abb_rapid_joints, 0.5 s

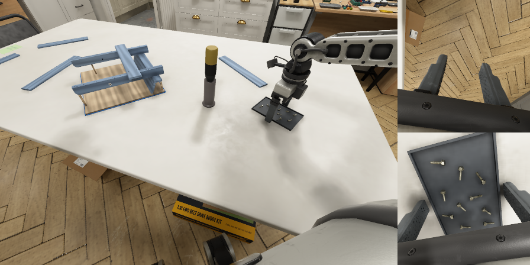R joints 106 70 -123 89 -84 72 -8, 435 -434 13, 0 1 -100, 41 -91 -1, 108. L joints 124 68 -109 124 94 -100 113, 370 314 180, 13 22 -97, -86 50 0, 47. Torso joints 294. Base. Head -20 49. Camera 113 -27 404, 62 -22 -76, -34 -94 0
T_ROB_R: MoveAbsJ [105.7,69.9,-123.1,89.2,-83.9,72.0,-7.7], vmax, fine, tool0;
T_ROB_R: g_MoveTo 108.4;
T_ROB_L: MoveAbsJ [124.1,67.8,-108.7,123.9,93.7,-100.0,112.8], vmax, fine, tool0;
T_ROB_L: g_MoveTo 47.2;
Set_torso [294.5];
Set_base [0.0,0.0,0.0];
Set_head [-20.0,49.1];

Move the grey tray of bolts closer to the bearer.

T_ROB_R: MoveAbsJ [105.8,69.8,-123.1,89.1,-83.8,72.1,-7.8], vmax, fine, tool0;
T_ROB_R: g_MoveTo 82.0;
